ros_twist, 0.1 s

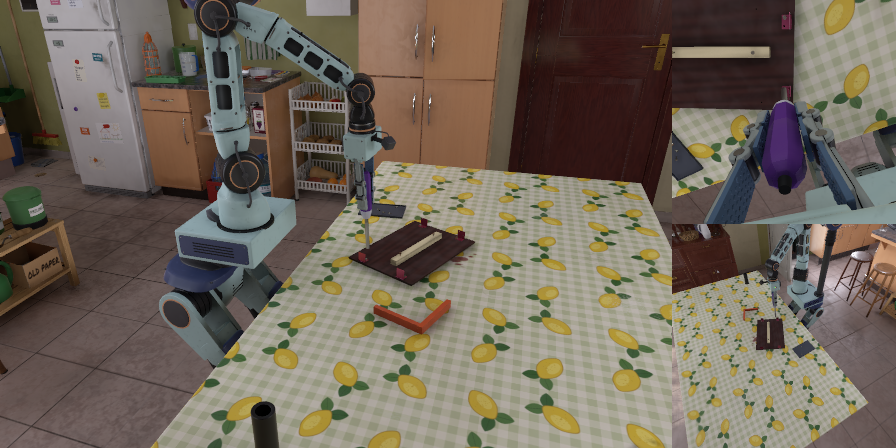R 327 103 202, 3 6 -100, -16 -98 -6, 28. Base. Camera 677 -1083 726, -31 85 -43, 94 33 -3

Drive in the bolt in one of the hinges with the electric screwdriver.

twist: {linear: {x: -0.003, y: 0.003, z: -0.042}, angular: {x: 0.00, y: 0.00, z: 0.00}}
gripper: {position: 0.001}
cmd_vel: {linear: {x: 0.000, y: 0.000}, angular: {z: 0.00}}
